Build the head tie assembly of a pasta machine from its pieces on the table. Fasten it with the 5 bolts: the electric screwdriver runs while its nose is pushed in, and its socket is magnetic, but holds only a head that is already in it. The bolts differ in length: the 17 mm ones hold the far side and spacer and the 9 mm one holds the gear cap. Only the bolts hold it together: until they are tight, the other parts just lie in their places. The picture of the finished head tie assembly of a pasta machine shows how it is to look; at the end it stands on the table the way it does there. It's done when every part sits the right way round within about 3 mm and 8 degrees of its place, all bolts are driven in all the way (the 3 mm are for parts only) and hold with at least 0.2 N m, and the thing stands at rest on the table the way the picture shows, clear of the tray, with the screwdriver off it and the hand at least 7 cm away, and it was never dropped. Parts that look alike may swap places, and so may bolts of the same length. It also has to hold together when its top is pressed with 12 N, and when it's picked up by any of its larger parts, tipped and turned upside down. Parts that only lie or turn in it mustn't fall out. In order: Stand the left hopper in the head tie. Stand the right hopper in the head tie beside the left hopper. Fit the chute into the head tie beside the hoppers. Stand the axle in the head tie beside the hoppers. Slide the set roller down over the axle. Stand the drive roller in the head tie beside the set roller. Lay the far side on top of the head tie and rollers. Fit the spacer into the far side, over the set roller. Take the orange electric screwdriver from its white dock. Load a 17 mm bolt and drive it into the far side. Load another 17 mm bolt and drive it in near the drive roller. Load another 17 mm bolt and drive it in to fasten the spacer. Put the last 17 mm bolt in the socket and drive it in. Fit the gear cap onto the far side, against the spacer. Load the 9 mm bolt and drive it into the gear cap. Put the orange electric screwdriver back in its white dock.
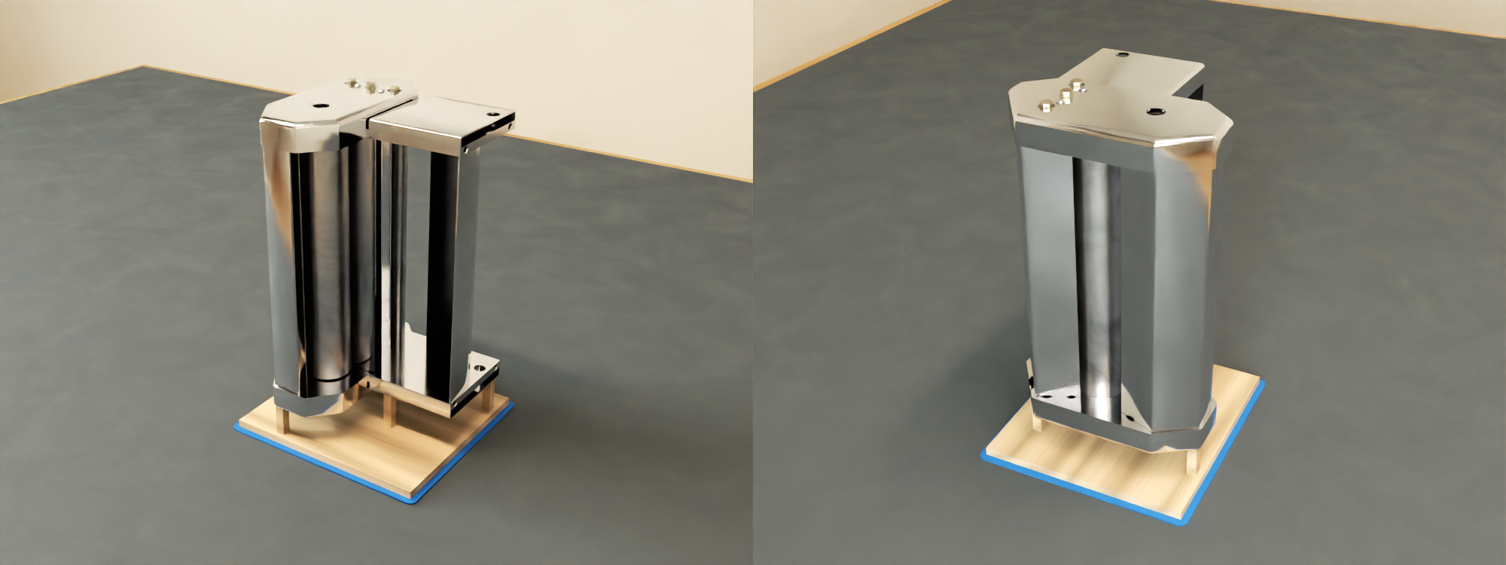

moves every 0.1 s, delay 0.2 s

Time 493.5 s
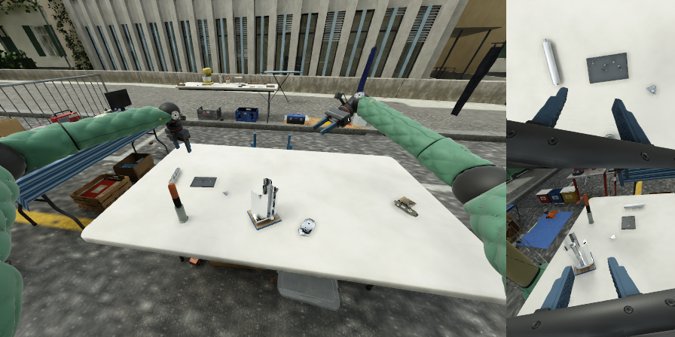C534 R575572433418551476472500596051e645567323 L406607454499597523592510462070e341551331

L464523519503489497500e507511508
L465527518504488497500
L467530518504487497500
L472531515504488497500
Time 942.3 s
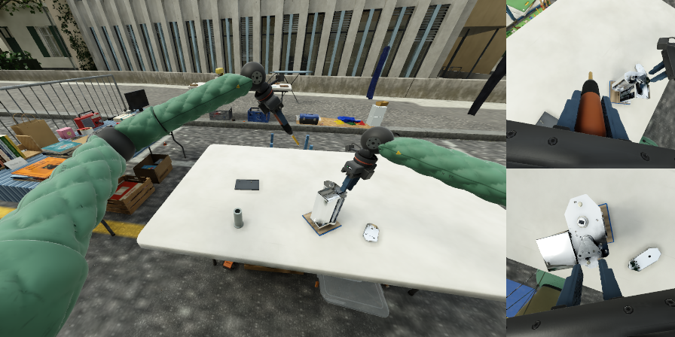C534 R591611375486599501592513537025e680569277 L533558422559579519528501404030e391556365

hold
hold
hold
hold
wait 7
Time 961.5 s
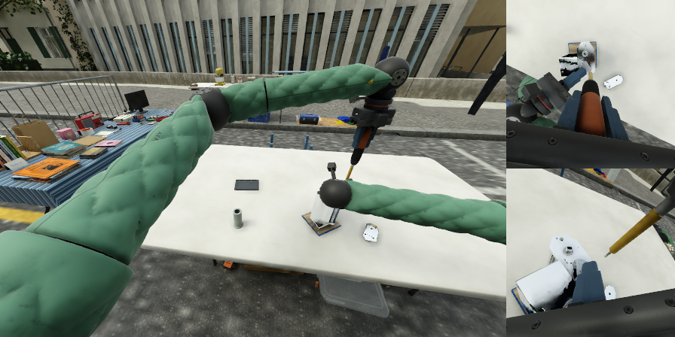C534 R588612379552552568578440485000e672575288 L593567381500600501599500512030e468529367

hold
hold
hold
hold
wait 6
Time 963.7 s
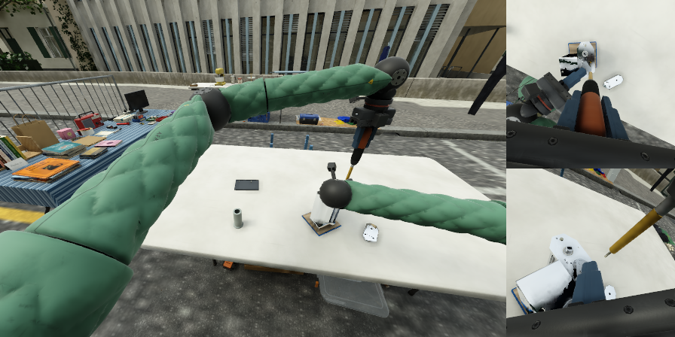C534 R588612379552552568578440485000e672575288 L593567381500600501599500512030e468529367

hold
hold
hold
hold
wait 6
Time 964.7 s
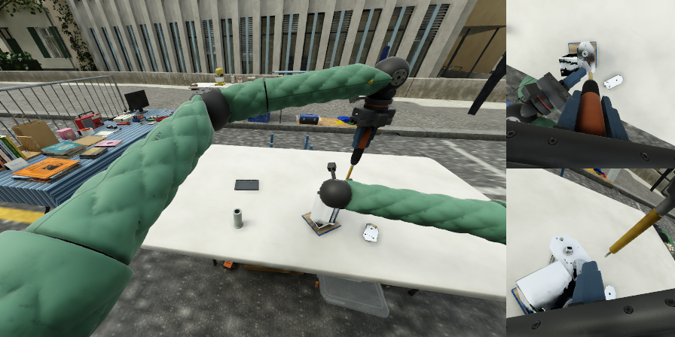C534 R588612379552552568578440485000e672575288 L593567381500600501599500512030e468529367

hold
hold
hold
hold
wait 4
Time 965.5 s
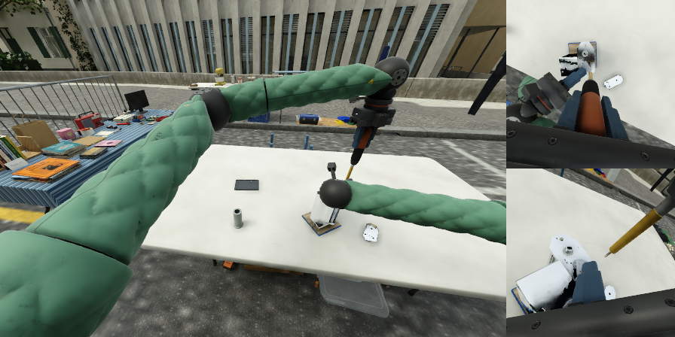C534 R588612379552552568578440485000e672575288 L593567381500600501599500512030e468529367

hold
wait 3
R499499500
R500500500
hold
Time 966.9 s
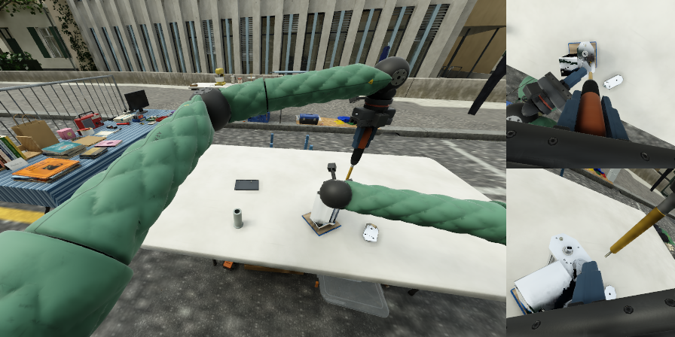C534 R588613379552552568578440485000e672575288 L593567381500600501599500512030e468529367

hold
hold
hold
hold
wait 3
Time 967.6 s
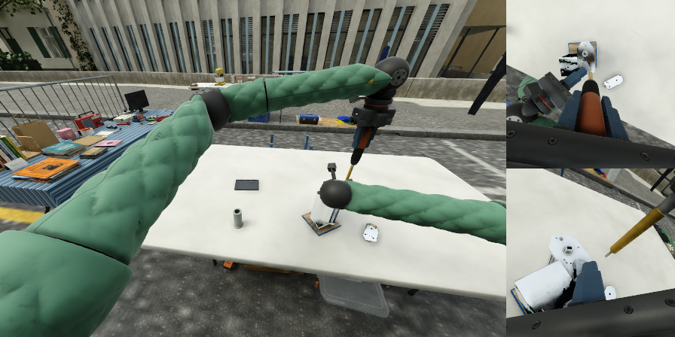C534 R588613379552552568578440485000e672575288 L593567381500600501599500512030e468529367

hold
hold
hold
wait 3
R499500499 L498499499
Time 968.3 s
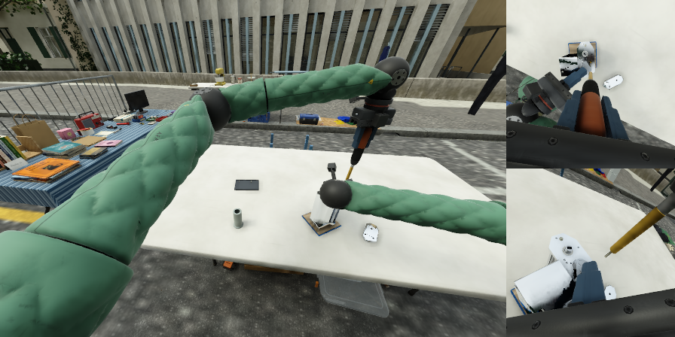C534 R588613379552552568578440485000e672575288 L593567381500600501599500512030e468529367

R499504499 L498503499
R498508499 L499507499e507513499
R498509499 L499507499
hold
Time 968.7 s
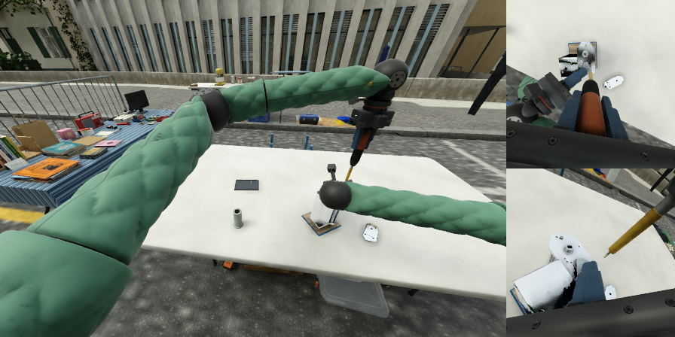C534 R589614379553551568578440485000e672575288 L593568381500600501599500512030e467530368

hold
hold
hold
hold
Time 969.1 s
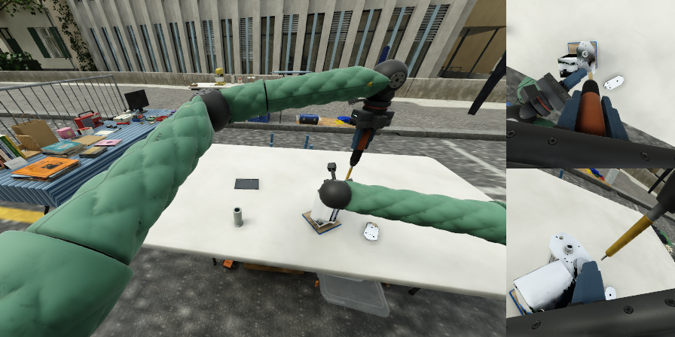C534 R589612380553550569578439484000e672575289 L593568381500600501599500512030e468530368

hold
hold
hold
hold
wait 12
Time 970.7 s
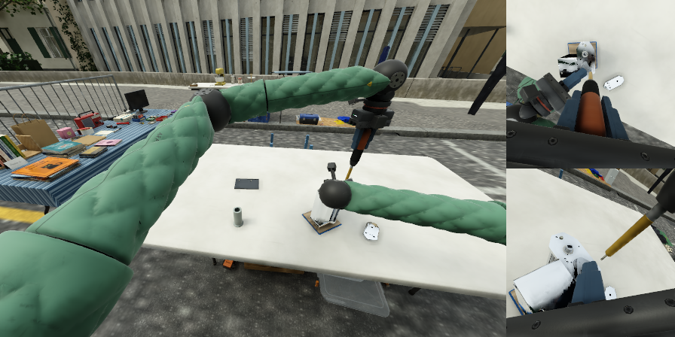C534 R589612380553549569578439484000e672575289 L593568381500600501599500512030e468530368

hold
hold
hold
hold
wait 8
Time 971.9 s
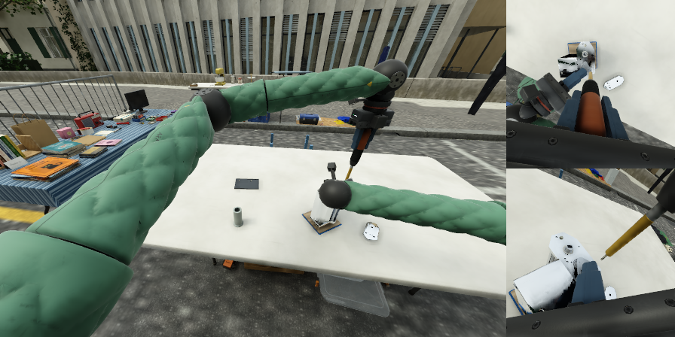C534 R589612380553550569578439484000e672575289 L593568381500600501599500512030e468530368

hold
hold
hold
hold
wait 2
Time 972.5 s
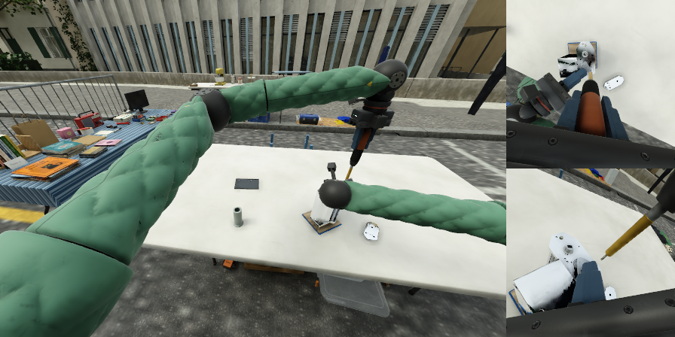C534 R589612380553550569578439484000e672575289 L593568381500600501599500512030e468530368

hold
hold
hold
hold
hold
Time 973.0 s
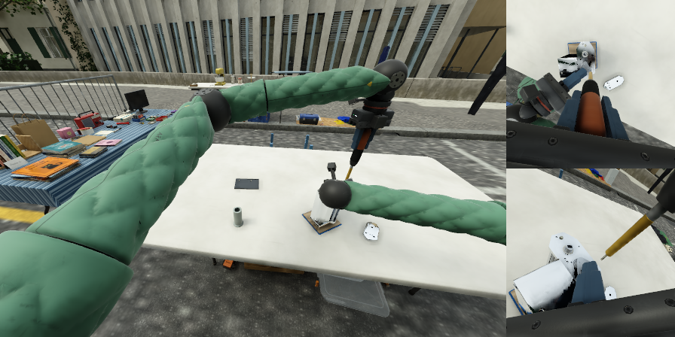C534 R589612380553550569578439484000e672575289 L593568381500600501599500512030e468530368

hold
hold
hold
hold
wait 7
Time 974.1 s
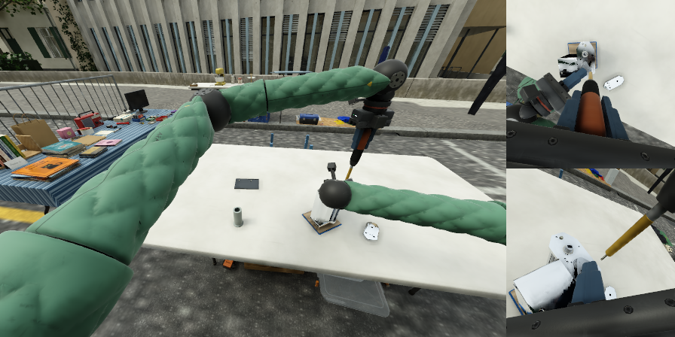C534 R589612380553550569578439484000e672575289 L593568381500600501599500512030e468530368

hold
hold
hold
hold
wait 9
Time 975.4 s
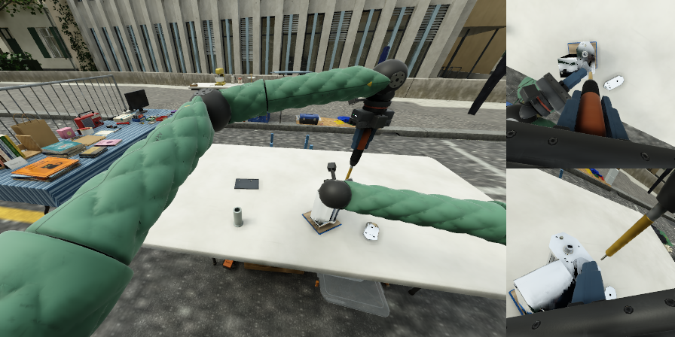C534 R589612380553550569578439484000e672575289 L593568381500600501599500512030e468530368

hold
hold
hold
hold
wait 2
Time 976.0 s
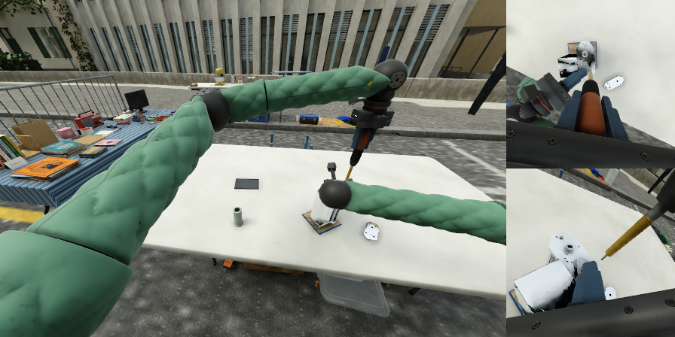C534 R589612380553550569578439484000e672575289 L593568381500600501599500512030e468530368

hold
hold
hold
hold
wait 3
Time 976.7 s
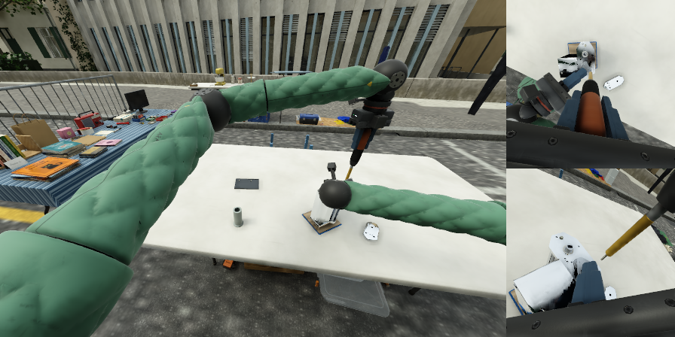C534 R589612380553550569578439484000e672575289 L593568381500600501599500512030e468530368

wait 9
R499508499
R500508500
R501508500
hold
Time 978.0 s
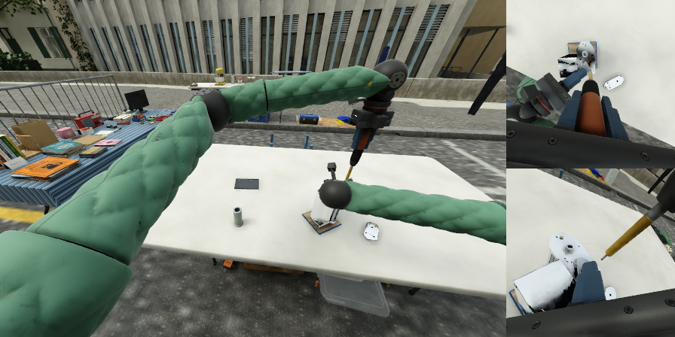C534 R589612380553550569578439484000e672575289 L593568381500600501599500512030e468530368

hold
hold
hold
hold
hold
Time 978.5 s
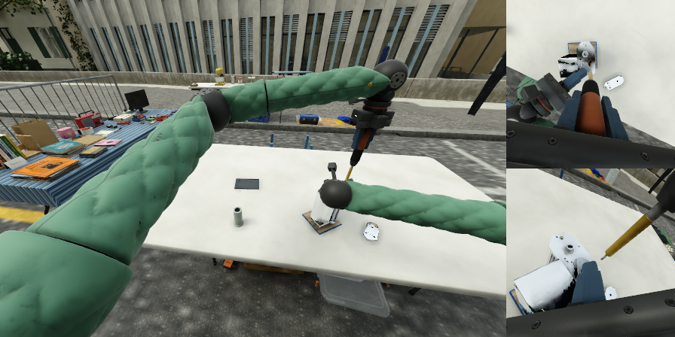C534 R589612380553550569578439484000e673575288 L594568382500600501599500512030e468530368

hold
hold
hold
hold
R501508501
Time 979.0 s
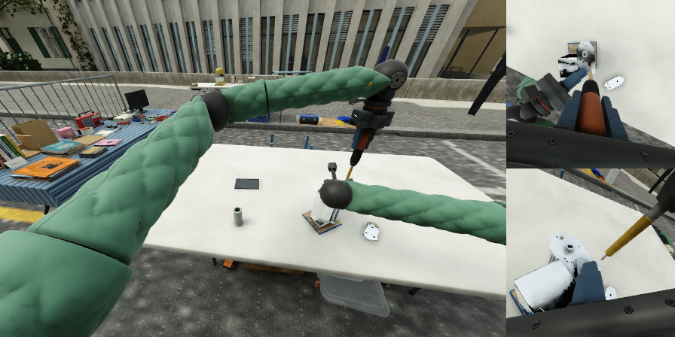C534 R589612380553550569578440484000e673575288 L594568381500600501599500512030e468530368

hold
hold
hold
hold
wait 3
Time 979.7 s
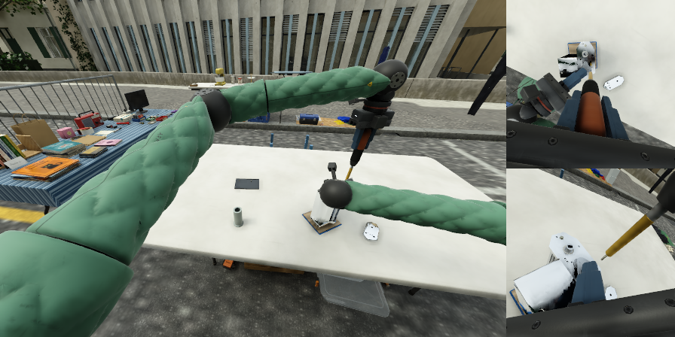C534 R589612380553550569578440484000e673575288 L594568382500600501599500512030e468530368

hold
hold
hold
hold
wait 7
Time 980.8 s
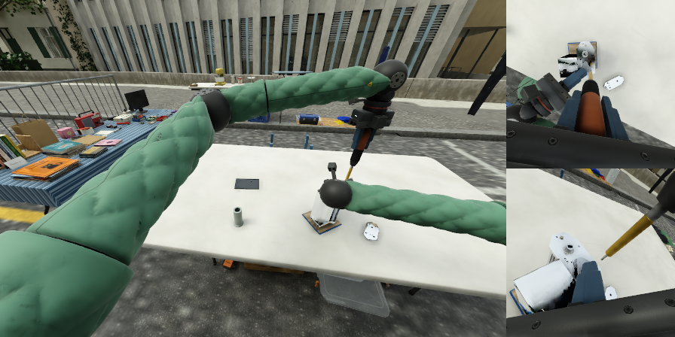C534 R589612380553550569578440484000e673575289 L594568382500600501599500512030e469530368

hold
hold
hold
hold
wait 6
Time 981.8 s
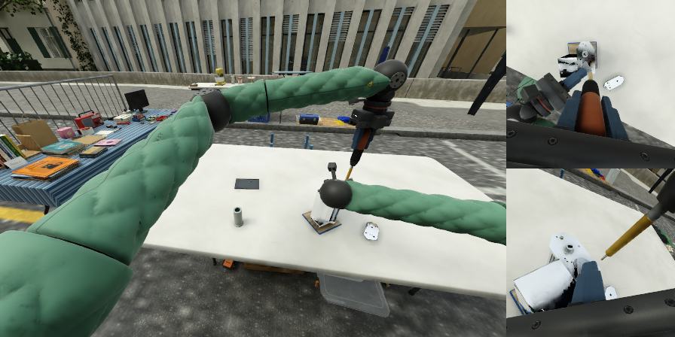C534 R589612380553550569578440484000e673575289 L594568382500600501599500512030e468530368

hold
hold
hold
hold
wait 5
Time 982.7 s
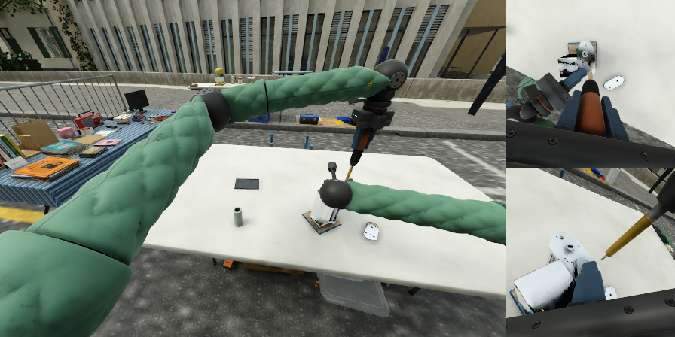C534 R589612380553550569578440484000e673575289 L594568382500600501599500512030e468530368

hold
hold
hold
hold
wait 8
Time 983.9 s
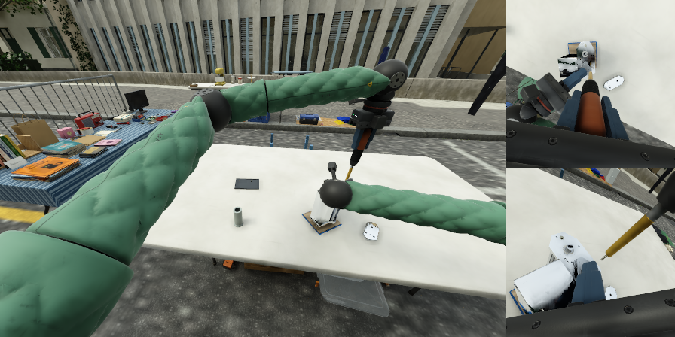C534 R589612380553550569578440484000e673575289 L594568382500600501599500512030e468530368

hold
hold
hold
hold
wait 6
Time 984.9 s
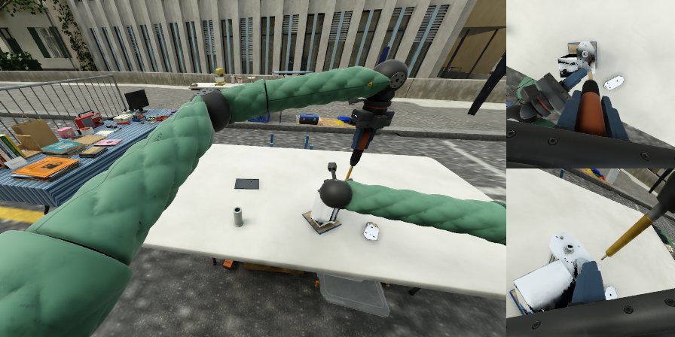C534 R589612380553550569578439484000e673575289 L594568382500600501599500512030e468530368

hold
hold
hold
hold
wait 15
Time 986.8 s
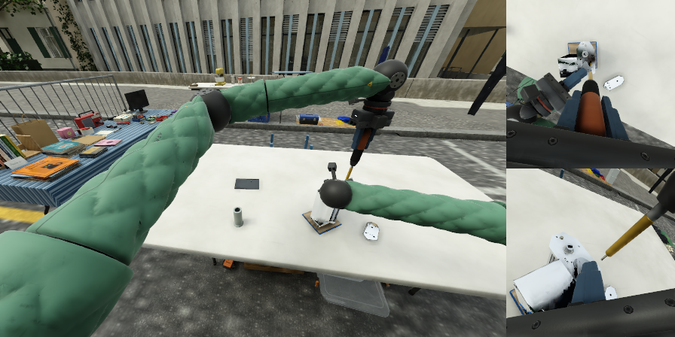C534 R589612380553550569578439484000e673575288 L594568382500600501599500512030e468530368

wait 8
R501508501
hold
hold
hold
hold
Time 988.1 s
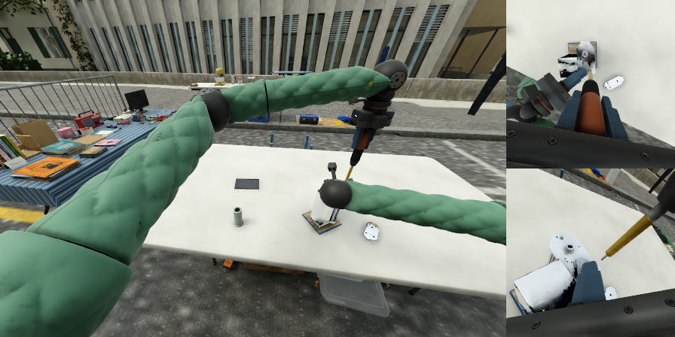C534 R589612380553550569578439484000e673575289 L594568382500600501599500512030e468530368

hold
hold
hold
hold
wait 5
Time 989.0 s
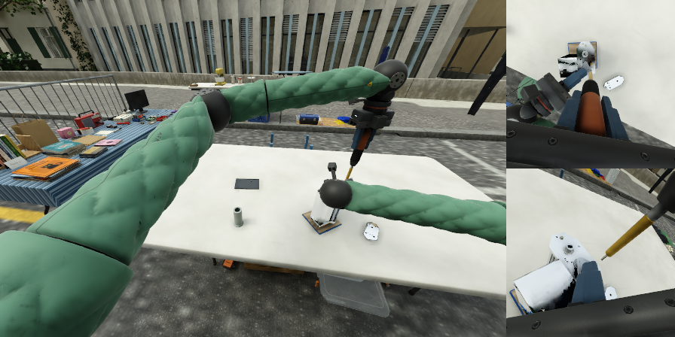C534 R589612380553550569578439484000e673575289 L594568382500600501599500512030e469530368

hold
hold
hold
hold
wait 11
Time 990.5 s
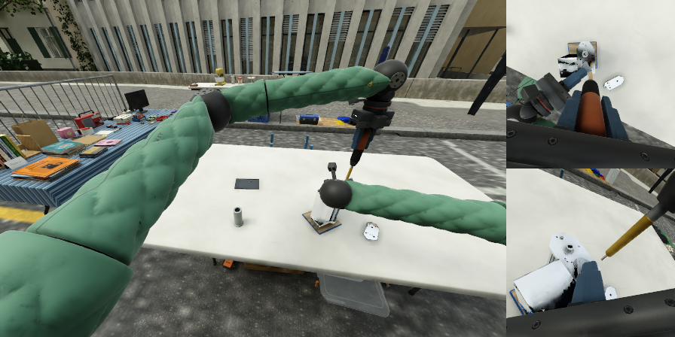C534 R589612380553550569578439484000e673575289 L594568382500600501599500512030e468530368

hold
hold
hold
hold
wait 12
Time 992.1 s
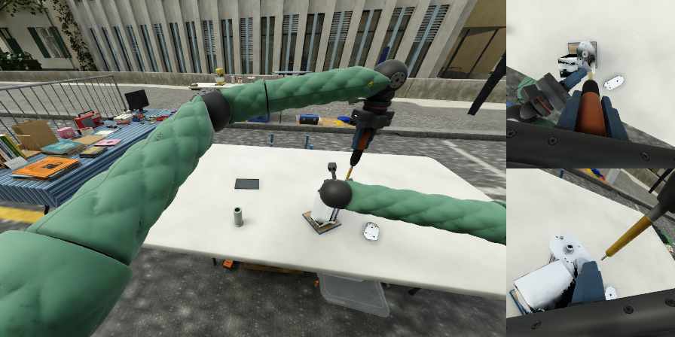C534 R589612380553550569578439484000e673575289 L594568382500600501599500512030e468530368

hold
hold
hold
hold
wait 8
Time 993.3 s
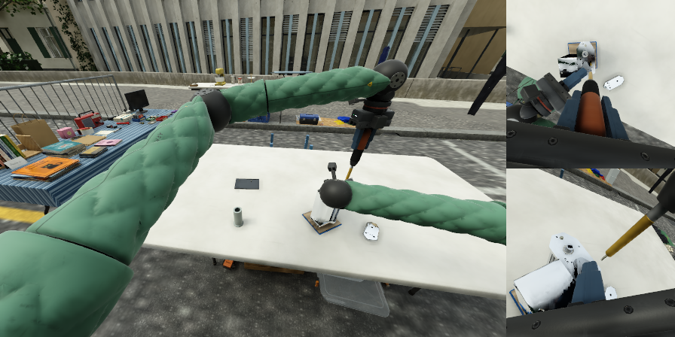C534 R589612380553550569578439484000e673575289 L594568382500600501599500512030e468530368

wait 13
R500508500
hold
R499508500
hold
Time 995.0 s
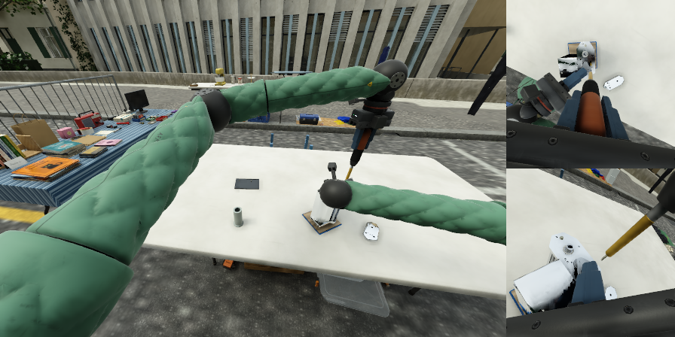C534 R589612380553550569578439484000e673575289 L594568382500600501599500512030e468530368

hold
hold
hold
hold
hold
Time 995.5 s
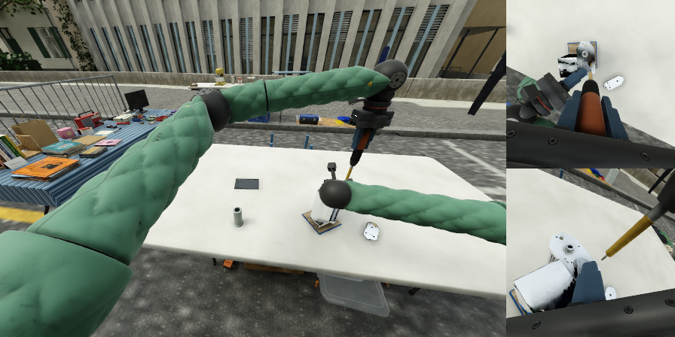C534 R589612380553550569578439484000e673576289 L593568382500600501599500512030e468530368

hold
hold
hold
R500508499
hold
R500507499
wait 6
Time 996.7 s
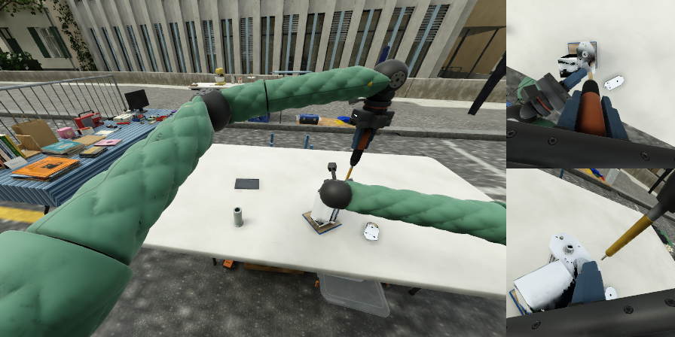C534 R589612380553550569578439484000e673575288 L594568381500600501599500512030e468530368

hold
hold
hold
hold
R500507500
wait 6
